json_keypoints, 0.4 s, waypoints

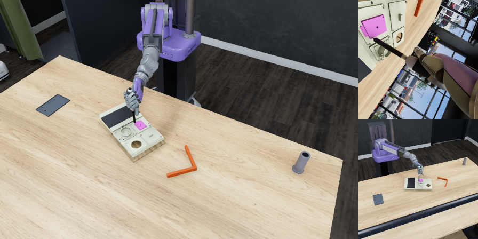R 738 255 194, 80 -53 -30, 52 85 -11, 0, tips 65 96 78, 21 45 87, 5 37 82, -11 36 79, -28 40 75. Base. Camera 1409 915 1021, -62 -34 -71, -49 87 1
{"arm": {"points": [642.1, 317.9, 229.5, 732.4, 246.1, 195.1, 742.8, 263.1, 192.9], "thumb": [64.9, 95.9, 78.4], "index": [21.5, 45.4, 87.2], "middle": [5.3, 37.1, 82.3], "ring": [-10.9, 35.7, 78.6], "little": [-28.1, 40.3, 74.5]}, "base": [0.0, 0.0, 0.000]}

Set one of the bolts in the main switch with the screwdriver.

{"arm": {"points": [642.1, 318.3, 228.4, 732.3, 246.6, 193.4, 742.7, 263.6, 191.2], "thumb": [64.4, 96.1, 80.0], "index": [21.5, 44.5, 83.9], "middle": [5.3, 36.4, 77.5], "ring": [-10.9, 35.4, 75.1], "little": [-28.1, 39.9, 73.4]}}
